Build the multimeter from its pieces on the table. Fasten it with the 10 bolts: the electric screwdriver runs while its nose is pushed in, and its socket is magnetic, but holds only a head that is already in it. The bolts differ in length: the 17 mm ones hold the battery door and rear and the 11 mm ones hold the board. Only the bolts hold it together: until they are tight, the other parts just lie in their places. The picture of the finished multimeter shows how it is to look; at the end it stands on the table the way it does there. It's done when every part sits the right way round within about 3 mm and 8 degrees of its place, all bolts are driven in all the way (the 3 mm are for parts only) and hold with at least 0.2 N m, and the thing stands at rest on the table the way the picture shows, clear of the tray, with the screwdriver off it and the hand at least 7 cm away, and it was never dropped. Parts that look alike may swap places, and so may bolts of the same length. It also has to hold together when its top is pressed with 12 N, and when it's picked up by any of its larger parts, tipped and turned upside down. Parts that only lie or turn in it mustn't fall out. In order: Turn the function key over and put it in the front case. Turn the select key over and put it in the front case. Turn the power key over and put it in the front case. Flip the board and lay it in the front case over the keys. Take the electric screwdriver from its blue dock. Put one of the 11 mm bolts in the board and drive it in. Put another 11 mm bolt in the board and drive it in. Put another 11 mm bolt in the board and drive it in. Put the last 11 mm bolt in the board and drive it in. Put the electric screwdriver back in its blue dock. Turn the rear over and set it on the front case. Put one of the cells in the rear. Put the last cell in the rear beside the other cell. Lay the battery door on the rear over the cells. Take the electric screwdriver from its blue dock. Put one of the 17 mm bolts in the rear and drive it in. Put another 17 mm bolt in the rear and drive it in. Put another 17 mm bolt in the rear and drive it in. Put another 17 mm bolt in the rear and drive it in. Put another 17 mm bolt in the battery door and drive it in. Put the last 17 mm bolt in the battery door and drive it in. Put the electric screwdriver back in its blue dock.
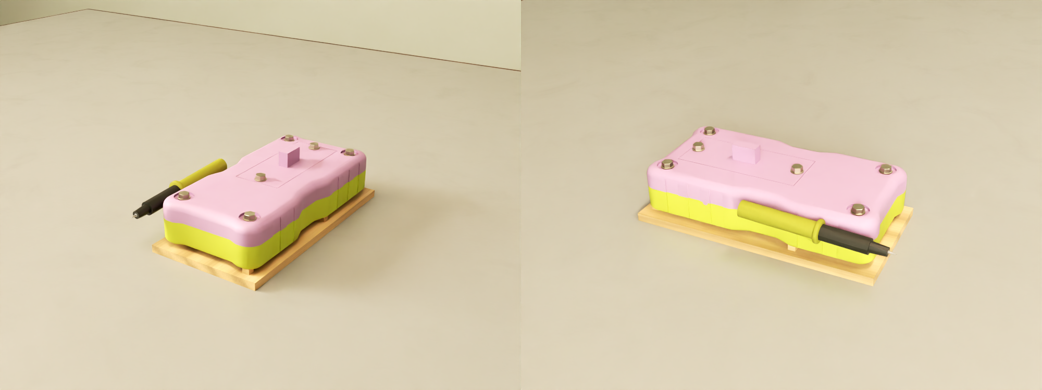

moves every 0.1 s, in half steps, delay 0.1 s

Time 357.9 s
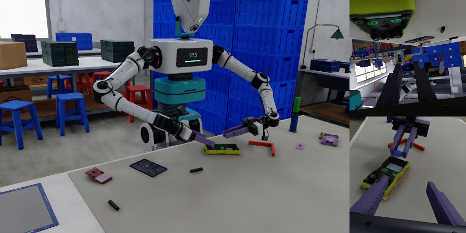C518 R541633581580548536540501409079e419576581 L560632601406528481520500402024e622580681

R437514468485522546500 L493524522499556458500
R435516464489528545500 L496522518495556457500
R434514460493540539500 L498522518491554459500
R433512457497558527500 L499522513485554461500
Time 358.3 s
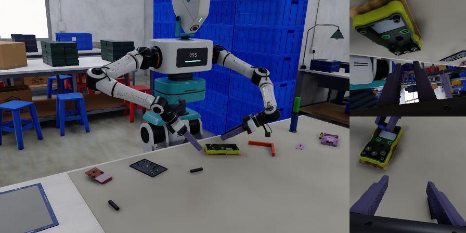C518 R527636574563576516523501403079e414563580 L558638606419556518478500403024e615570662

R431512457500574517500 L498520511482554464500e469454452
R428512456502584512500 L500520511479554465500
R423512454503588509500 L501520508475554467500
R421510455505588507500 L500518504472554470500
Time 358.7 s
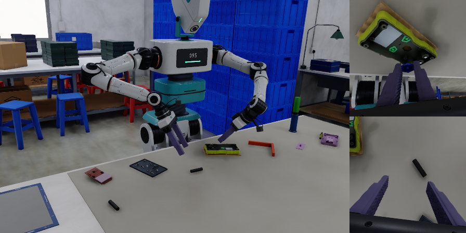C518 R511639565550585486471501404079e406559585 L558643610451579536440499420024e609561652

R420510457505590507500 L498518501469554473500
R419510460507590506500 L497518499466554476500
R420512463508590505500 L497516499463554480500
R419512466508590505500 L495514498462556484500
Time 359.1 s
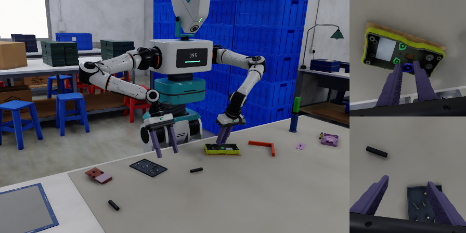C518 R492641555527588462417501444079e404558587 L558648611483594529412499452024e606553649

R420512468508588504500 L494512496464552490500
R420512468509588501500 L494510496470540494500
R421512472510590498500 L495506498480526497500
R420510474510590498500 L497502499491514499500
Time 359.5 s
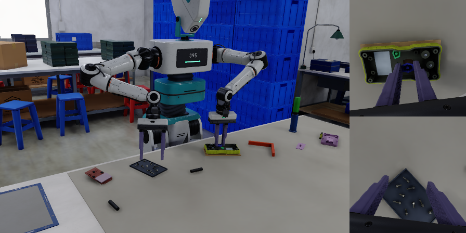C518 R473644548498591459400502508079e406560586 L558651610499600505401499488024e608547650

R422510474507588497500 L499500498498504501500
R424512475507588497500
R425512477507588495500 L500500500
R427510476504586494500
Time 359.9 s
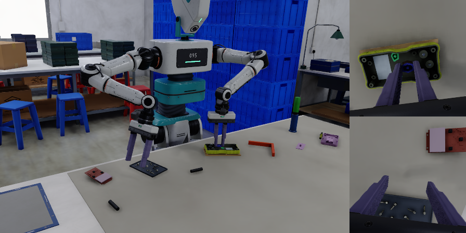C518 R456646544477594475428501570079e406561585 L557651610499600501400499494024e608547650

R429510475504586492500
R431510475501588491500
R433510474499588492500
R433512474499586492500
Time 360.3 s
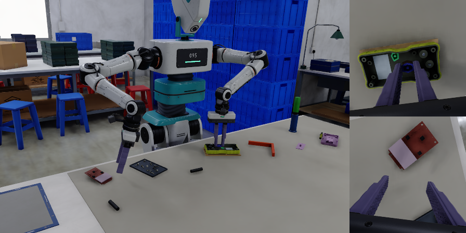C518 R440649540473596495488501599079e405560586 L557651610499600501400499494024e609547650

R437510474499582492500e498490501
R450506480498564494500
R467504485497544497500
R483504494497522499500
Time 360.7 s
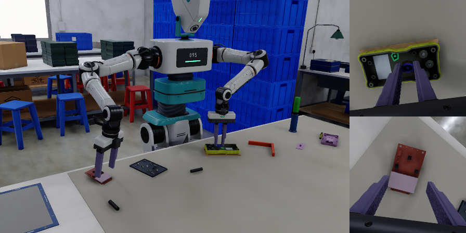C518 R427651535480598510546500589079e405558586 L557651610499600501400499494024e608546650

R495500498
L500500500
hold
hold
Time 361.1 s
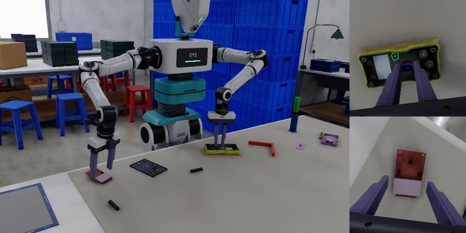C518 R425651534482598511555501584079e404558587 L557651610499600501400499494024e608547650

hold
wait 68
L500502500497500497500
L500502500495500491500
L498504501493500488500
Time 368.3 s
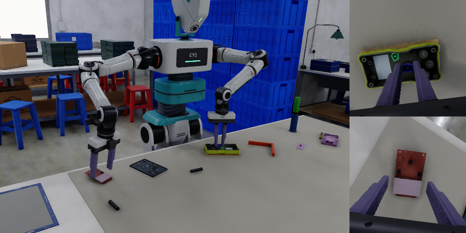C518 R425651534482598510554501584079e404558587 L557652610500600501400500494024e608546650

L499506503490500485500
L501512502491500486500
L502514499
L502516499499498498500
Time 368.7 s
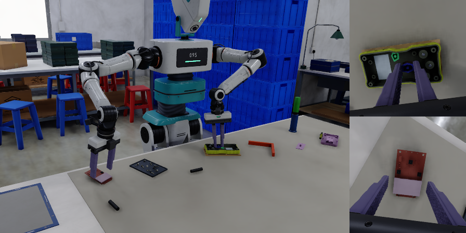C518 R425651534482598510554501584079e404558587 L557653610510599494401510494024e604545647

L502514499
L500510500e493500494
L497506499
hold
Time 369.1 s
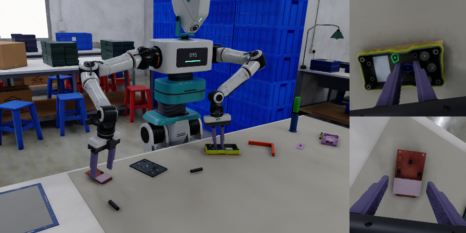C518 R425651534482598510554501584079e404558587 L558656610511599494401511493024e603547646

L496502501
hold
L497502503503502501500
L497502503505502507500
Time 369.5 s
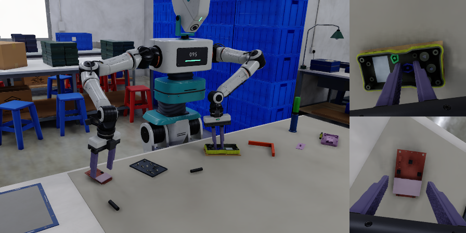C518 R425651534482598510554501584079e404558587 L557656610511599494401511493024e603546646

L499504503507500514500
L499504503508500516500
L498504501509500514500
L499502498505500509500
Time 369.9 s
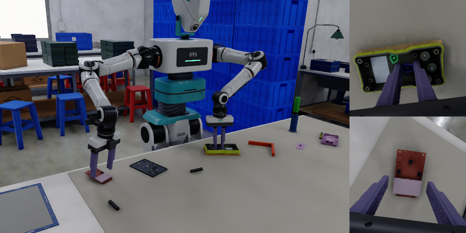C518 R425651534482598510554501584079e404558587 L557657611502600499400502494024e606548648

hold
hold
hold
hold
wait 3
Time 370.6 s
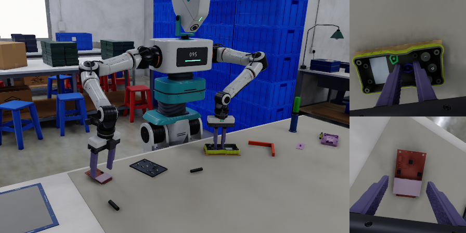C518 R425651534482598510554501584079e404557587 L557657610499600501400500494024e607549649

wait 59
L500500500500500500507
hold
hold
hold
hold
hold
hold
L500494500
L500484500
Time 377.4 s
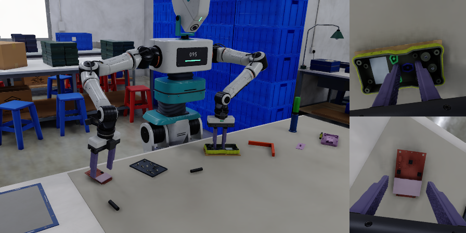C518 R425651534482598510554501584079e404557587 L557657610499600501400500494031e607549649

L500474500
L500466500
L500468500
L500476500
